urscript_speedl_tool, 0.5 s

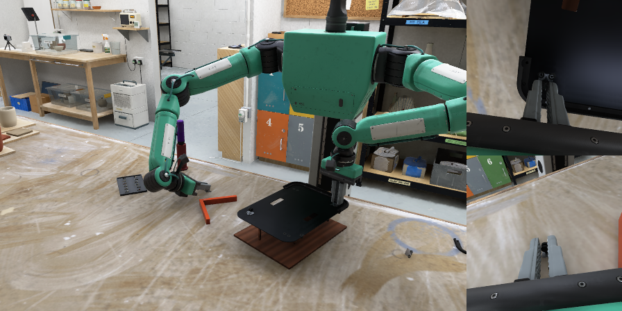R -97 628 1231, 70 40 58, 64 -1 -77, 10. L 319 554 1005, 0 100 0, -69 0 72, 8. Base. Camera 650, 0 38 92, 100 -1 0

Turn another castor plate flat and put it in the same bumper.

speedl(in_tool([-0.007, 0.001, -0.003, 0.00, 0.00, 0.00]), a=5) # right
rq_move(234) # right
speedl(in_tool([0.000, 0.000, 0.000, 0.00, 0.00, 0.00]), a=5) # left
rq_move(236) # left
set_base([0.000, 0.000, 0.000])
